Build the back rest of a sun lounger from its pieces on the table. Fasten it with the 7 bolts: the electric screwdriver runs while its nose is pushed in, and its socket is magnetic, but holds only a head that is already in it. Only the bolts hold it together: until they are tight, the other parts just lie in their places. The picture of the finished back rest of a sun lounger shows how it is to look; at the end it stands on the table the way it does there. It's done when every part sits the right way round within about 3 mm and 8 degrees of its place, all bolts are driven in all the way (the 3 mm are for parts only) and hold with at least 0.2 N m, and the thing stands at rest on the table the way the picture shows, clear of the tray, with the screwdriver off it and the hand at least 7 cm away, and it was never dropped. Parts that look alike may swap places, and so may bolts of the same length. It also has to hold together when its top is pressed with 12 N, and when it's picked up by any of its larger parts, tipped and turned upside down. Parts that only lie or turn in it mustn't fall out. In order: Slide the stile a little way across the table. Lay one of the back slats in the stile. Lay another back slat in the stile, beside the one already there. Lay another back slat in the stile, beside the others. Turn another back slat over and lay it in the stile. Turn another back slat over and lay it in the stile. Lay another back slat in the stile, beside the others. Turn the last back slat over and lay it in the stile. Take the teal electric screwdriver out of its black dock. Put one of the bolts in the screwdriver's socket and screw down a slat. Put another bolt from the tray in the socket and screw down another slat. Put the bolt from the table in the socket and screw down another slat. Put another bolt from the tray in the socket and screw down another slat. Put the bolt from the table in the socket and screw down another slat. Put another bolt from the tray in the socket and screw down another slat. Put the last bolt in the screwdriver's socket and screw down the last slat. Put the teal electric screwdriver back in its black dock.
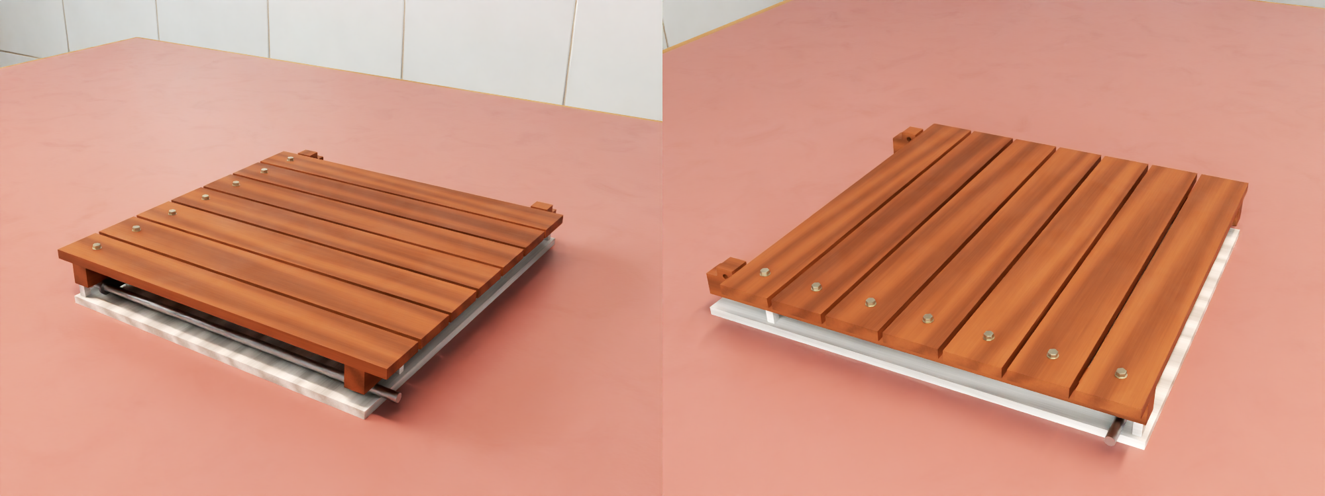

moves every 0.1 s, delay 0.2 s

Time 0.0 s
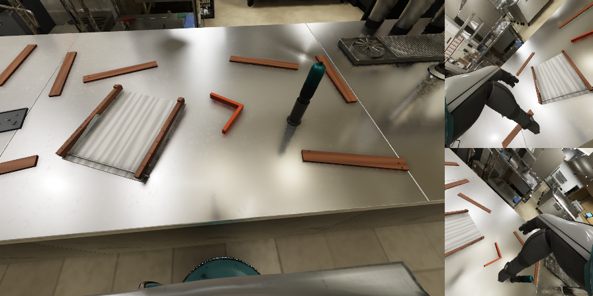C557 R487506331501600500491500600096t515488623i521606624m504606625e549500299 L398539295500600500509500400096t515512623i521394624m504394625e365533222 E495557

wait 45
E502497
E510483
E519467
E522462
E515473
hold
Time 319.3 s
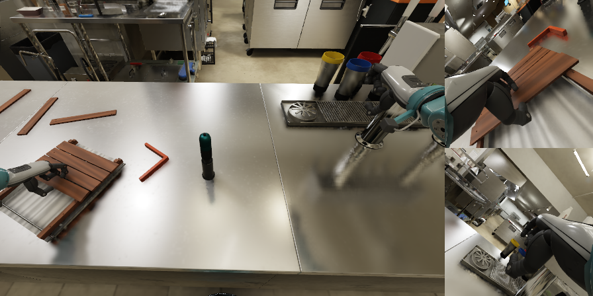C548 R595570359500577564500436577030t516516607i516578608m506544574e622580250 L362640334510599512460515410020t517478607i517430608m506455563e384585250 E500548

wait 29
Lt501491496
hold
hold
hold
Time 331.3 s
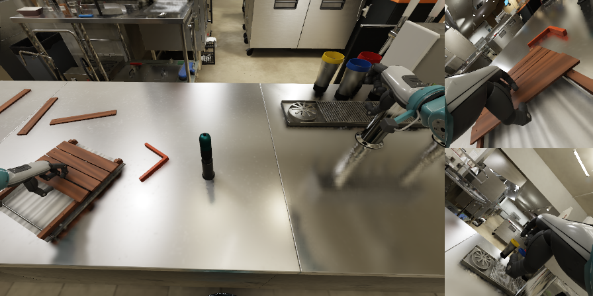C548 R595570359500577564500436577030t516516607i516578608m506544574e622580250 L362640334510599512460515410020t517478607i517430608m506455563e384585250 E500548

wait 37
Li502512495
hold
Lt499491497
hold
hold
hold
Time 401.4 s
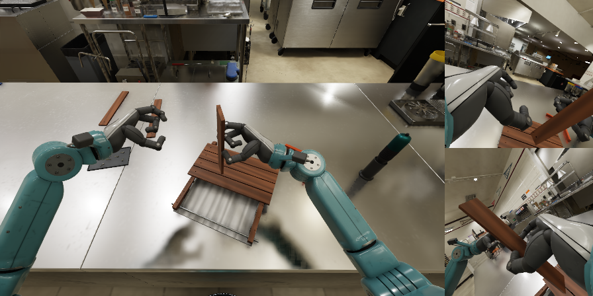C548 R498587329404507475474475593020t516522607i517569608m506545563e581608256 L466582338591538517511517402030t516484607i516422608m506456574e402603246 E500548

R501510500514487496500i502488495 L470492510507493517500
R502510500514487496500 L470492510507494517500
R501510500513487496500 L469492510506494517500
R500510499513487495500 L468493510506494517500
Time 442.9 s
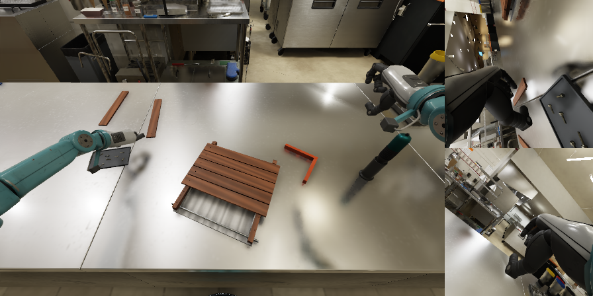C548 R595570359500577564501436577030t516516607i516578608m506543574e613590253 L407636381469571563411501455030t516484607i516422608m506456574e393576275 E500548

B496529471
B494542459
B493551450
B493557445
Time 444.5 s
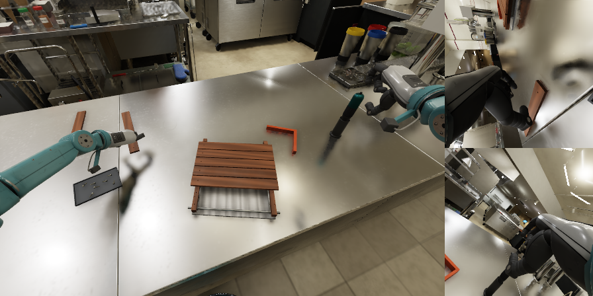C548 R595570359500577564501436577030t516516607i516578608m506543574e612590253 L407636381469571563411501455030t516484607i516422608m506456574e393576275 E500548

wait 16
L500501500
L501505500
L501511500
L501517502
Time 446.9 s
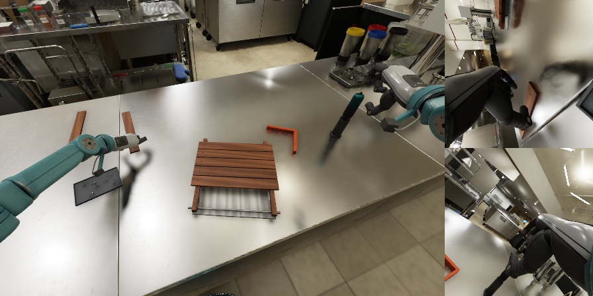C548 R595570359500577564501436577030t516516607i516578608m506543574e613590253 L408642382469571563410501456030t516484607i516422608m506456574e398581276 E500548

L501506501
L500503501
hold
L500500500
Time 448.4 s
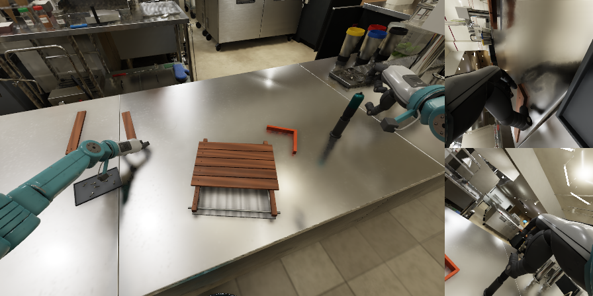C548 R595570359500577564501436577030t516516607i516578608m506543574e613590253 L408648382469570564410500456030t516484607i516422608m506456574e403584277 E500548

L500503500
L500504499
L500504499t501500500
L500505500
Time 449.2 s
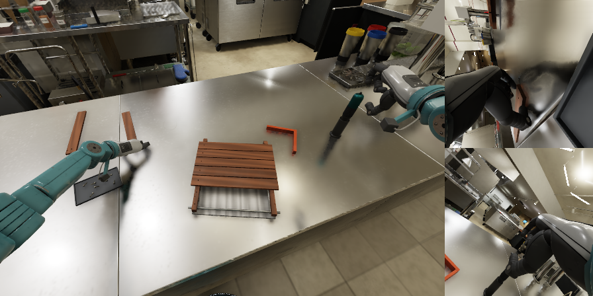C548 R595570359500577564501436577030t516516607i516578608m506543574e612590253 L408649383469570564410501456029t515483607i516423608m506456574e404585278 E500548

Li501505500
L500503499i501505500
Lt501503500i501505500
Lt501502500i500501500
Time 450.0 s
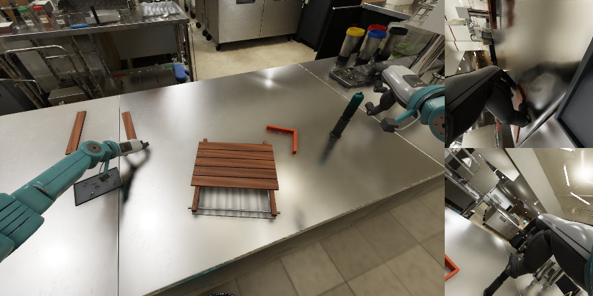C548 R595570359500577564501436577030t516516607i516578608m506543574e613590253 L408649382469570564410501456021t516479606i517430607m506456573e404585278 E500548

Lm500500497
Lt501490497m500500497
L500502499m500500497
L501501497m500500497
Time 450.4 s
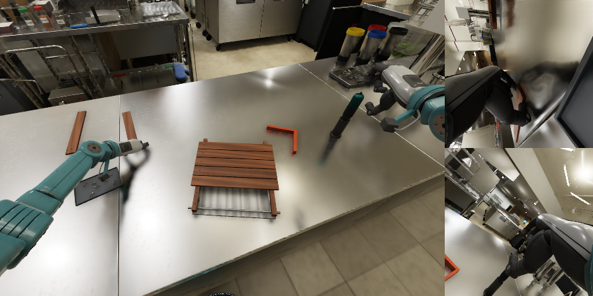C548 R595570359500577564501436577030t516516607i516578608m506543574e612590253 L408649382469570564410501456020t516478606i517430607m506456569e407588277 E500548

L504501493m500500497
L510501487m500500497
L516501481
L519500478m500499498
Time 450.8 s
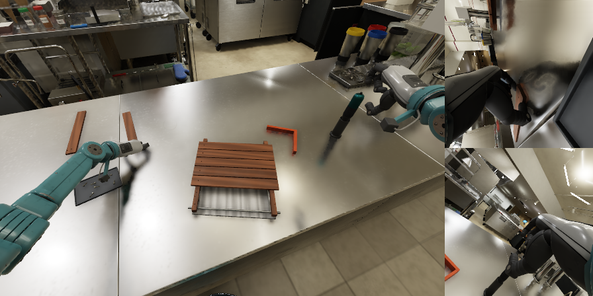C548 R595570359500577564501436577030t516516607i516578608m506543574e613590253 L409649381469570564410500456020t516478607i518430607m506456566e406589275 E500548

L520500476
L521500476
L521500476
L520500476
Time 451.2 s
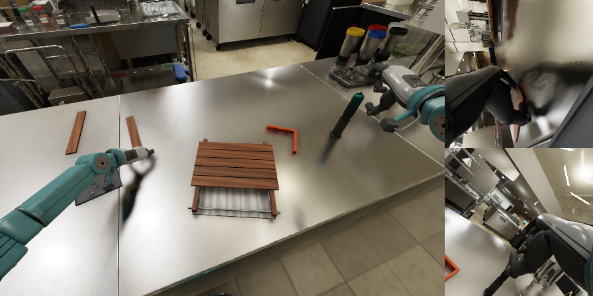C548 R595570359500577564501436577030t516516607i516578608m506543574e613590253 L417648371469570564410500456020t516478607i518430607m506455563e399591266 E500548

L518500477i501510497
L518500478
L518501477
L518501477
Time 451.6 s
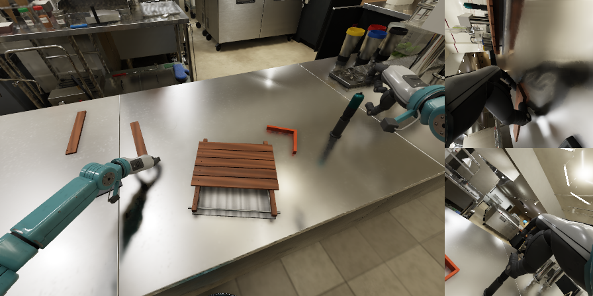C548 R595570359500577564501436577030t516516607i516578608m506543574e613590253 L425648361469570564410500456020t516477607i517430607m506455563e398596256 E500548

L517502479
L514501484t501496499i501505499
L508501490t501500500i500501500
L504502495t500501500i500499500
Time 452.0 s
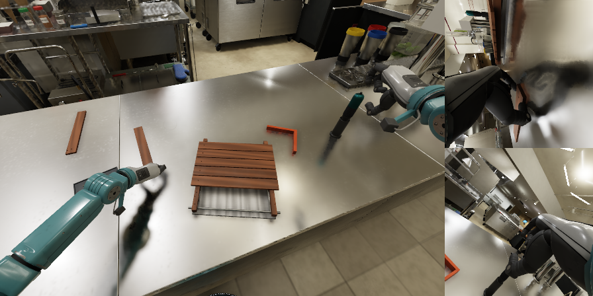C548 R595570359500577564501436577030t516516607i516578608m506543574e613590253 L433648352469570564410500456020t516477607i517430608m506455563e400601248 E500548

Lt500502500i500498500
Lt500503500i500498500
L501501500t500504500i500497500
L501499500t498506501i499493500m500501505
L500495500t498506501i499492500m500502507
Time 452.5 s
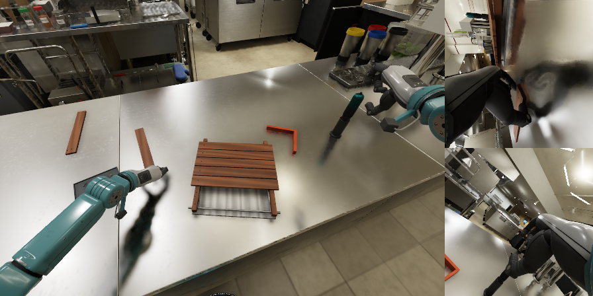C548 R595570359500577564501436577030t516516607i516578608m506543574e613590253 L434649351469570564410500456023t516480607i517428608m506455563e401602245 E500548

L499488501t500503500i499495500m500502508
L500483501t502499499i500499499m500500506
L500481501i500501499m500499504
L500482500i500501500
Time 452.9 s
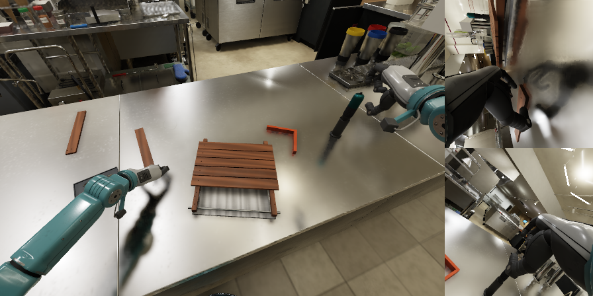C548 R595570359500577564501436577030t516516607i516578608m506543574e613590253 L434647350469571564410500456032t514486608i516421608m506457568e400602245 E500548

L500486500
L500489500m500500501
L500493501
L500497501
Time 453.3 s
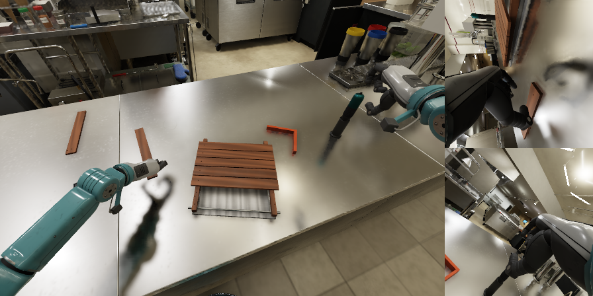C548 R595570359500577564501436577030t516516607i516578608m506543574e613590253 L434640350469570564410500456030t516484607i516421607m506456573e398600246 E500548

hold
hold
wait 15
L498500500499499499500
L494499499498499498500
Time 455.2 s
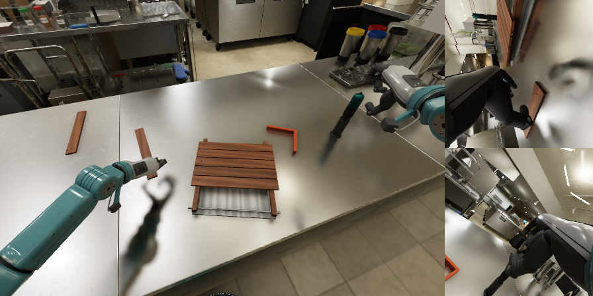C548 R595570359500577564501436577030t516516607i516578608m506543574e613590253 L434637351469570564410500456030t516484607i516422608m506456574e398600246 E500548

L487499499495498497500
L480499499493496495500
L473499499491495493500e487488503
L467499498488494492500
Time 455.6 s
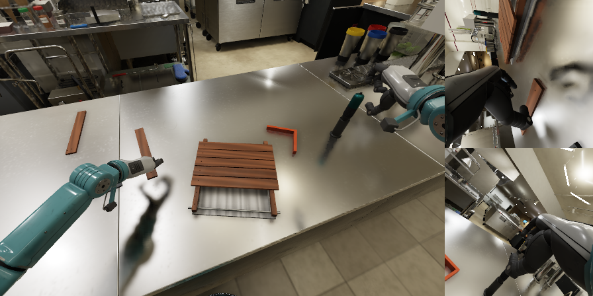C548 R595570359500577564501436577030t516516607i516578608m506543574e613590253 L430637350470575559411501454030t516484607i516422608m506456574e396598246 E500548

L463498498487494491500
L462498498487493491500
L462497497487493491500
L461496497487493491500
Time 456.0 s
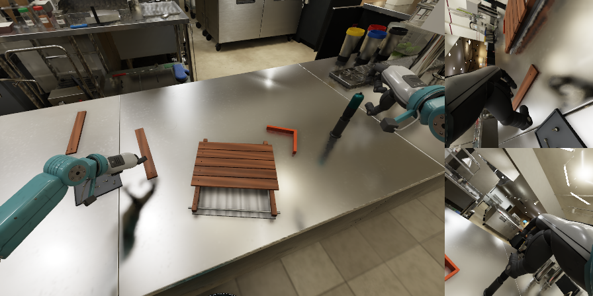C548 R595570359500577564501436577030t516516607i516578608m506543574e613590253 L416637349475587543416503446030t516484607i516422608m506456574e389592248 E500548

L461497497487493490500
L463498497487493490500
L463497497487494491500
L463498498487494491500
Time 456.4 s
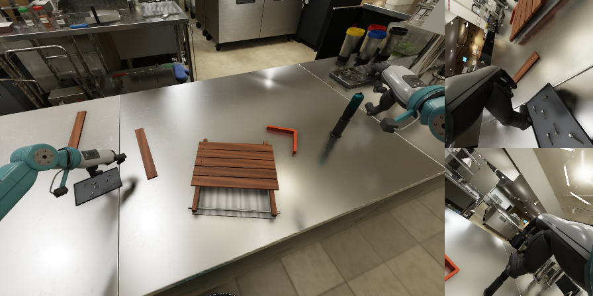C548 R595570359500577564501436577030t516516607i516578608m506543574e613590253 L400636347485596524423503437030t516484607i516422608m506456574e384586251 E500548

L466499498488494492500
L471499498490495494500
L479499498493496496500
L486500498495497497500
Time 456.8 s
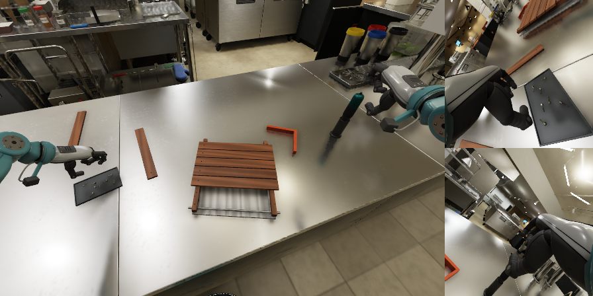C548 R595570359500577564501436577030t516516607i516578608m506543574e613590253 L386636345496600506429501430030t516484607i516422608m506456574e384581258 E500548

L492500499
L497500500
hold
hold
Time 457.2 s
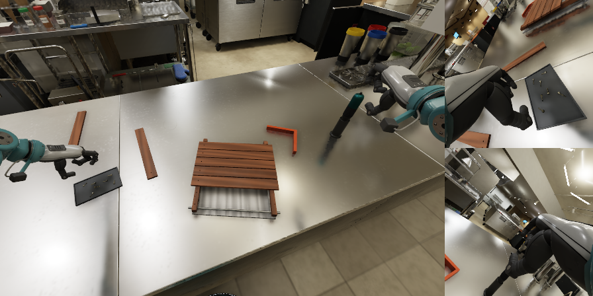C548 R595570359500577564501436577030t516516607i516578608m506543574e613590253 L381635344500600500431500428030t516484607i516422608m506456574e385578263 E500548

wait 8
B500500499
B499502490
B497505474
B495509458
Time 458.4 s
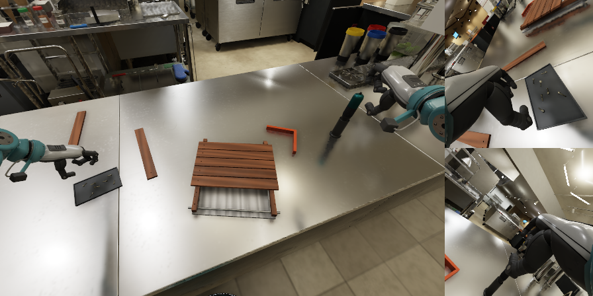C548 R595570359500577564501436577030t516516607i516578608m506543574e613590253 L381635344500600500431499428030t516484607i516422608m506456574e385578263 E500548

B494512445
B493513438
B493513435
B494513438
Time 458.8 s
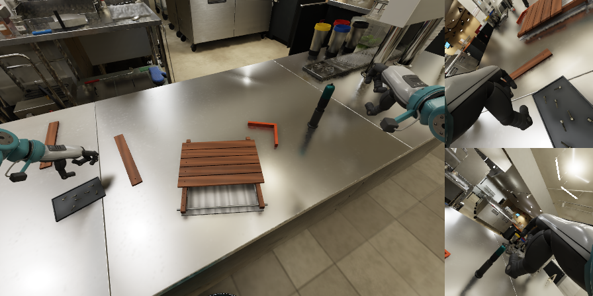C548 R595570359500577564501436577030t516516607i516578608m506543574e612590256 L381635344500600500431499428030t516484607i516422608m506456574e385578261 E500548

B495512446
B495509458
B497505472
hold
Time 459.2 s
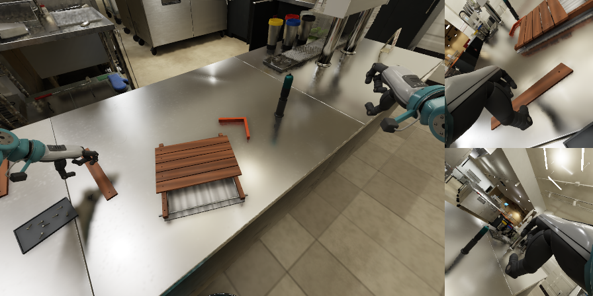C548 R595570359500577564500436577030t516516607i516578608m506543574e613590255 L381635344500600499431499428030t516484607i516422608m506456574e385578262 E500548

hold
hold
hold
hold
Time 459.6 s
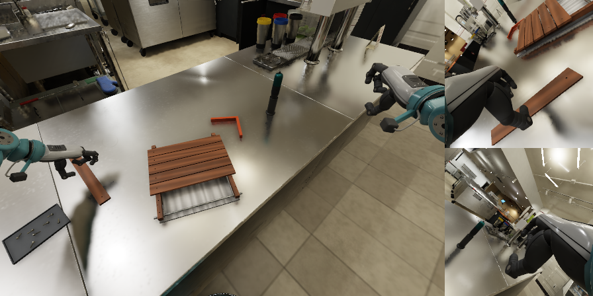C548 R595570359500577564500436577030t516516607i516578608m506543574e613590252 L381635344500600499431499428030t516484607i516422608m506456574e385578263 E500548

hold
hold
hold
hold
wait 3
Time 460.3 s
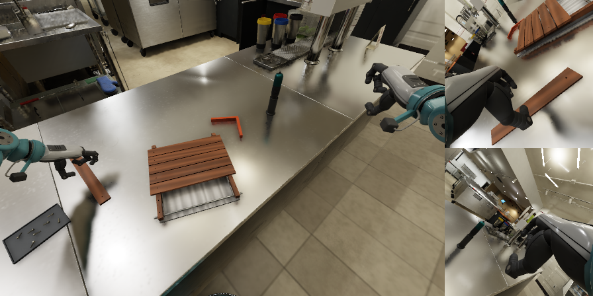C548 R595570359500577564501436577030t516516607i516578608m506543574e613590253 L381635344500600500431499428030t516484607i516422608m506456574e385578263 E500548

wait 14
L500502500
L499505500
L499511499
L498517499
L498521498
L499523498501500499500
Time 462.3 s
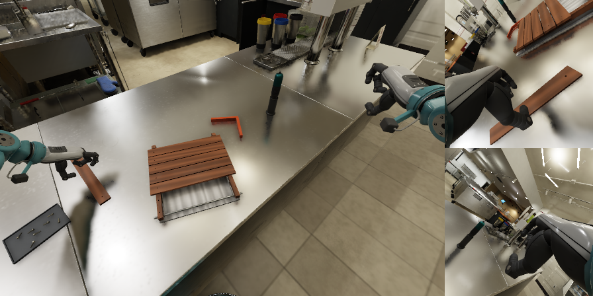C548 R595570359500577564501436577030t516516607i516578608m506543574e613590253 L380638344500600500431500428030t516484607i516422608m506456574e386579264 E500548

L499520499
L499514500
L500508501
L500505500
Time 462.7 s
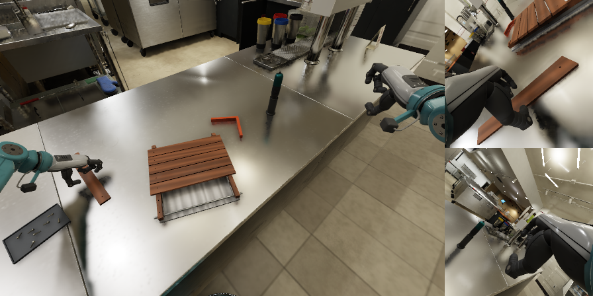C548 R595570359500577564501436577030t516516607i516578608m506543574e613590253 L380647343501600500431501428030t516484607i516422608m506456574e389581266 E500548

hold
L500501500
hold
hold
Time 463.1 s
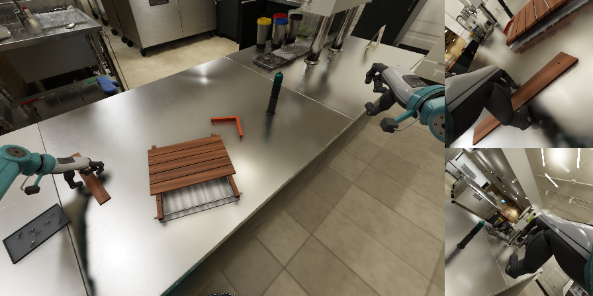C548 R595570359500577564501436577030t516516607i516578608m506543574e613590253 L380649344501600500431501428030t516484607i516422608m506456574e390581268 E500548

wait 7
L500501500
L500502500
L500502500
L500502500
hold
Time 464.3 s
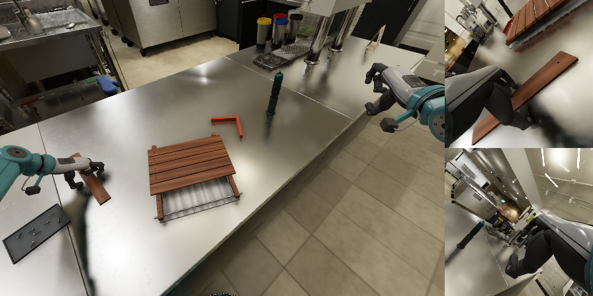C548 R595570359500577564501436577030t516516607i516578608m506543574e613590253 L380650344501600500431501428030t516484607i516422608m506456574e391581268 E500548

hold
Lt499501500
L500502500
hold
Lt500497500i500503500
Lt500495500i500505500
hold
Lt501495500i501505500
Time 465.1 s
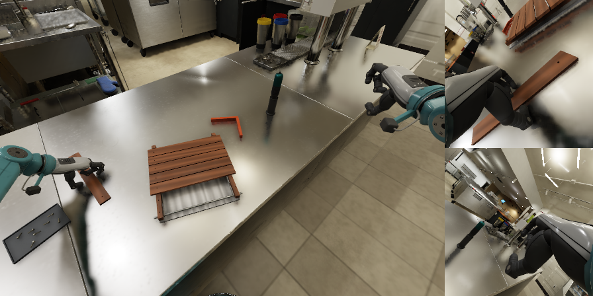C548 R595570359500577564501436577030t516516607i516578608m506543574e613590253 L380650344500600500431501428028t516483607i516423608m506456574e391581268 E500548

Li501505500
Li501505500
Lt500502500i500501500
L500502499t500498499i500503499m500500499
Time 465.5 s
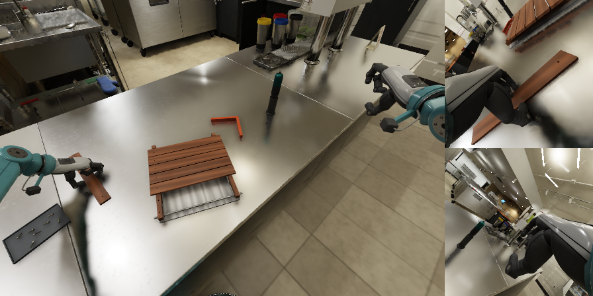C548 R595570359500577564501436577030t516516607i516578608m506543574e613590253 L380650344501600501431501428021t517478607i517429608m506456574e391581268 E500548

Lt500494498i501507497m500500497
Lt500491498i501508497
Lm500500497
Lt501490498i502510497m500500497
Lm500500497
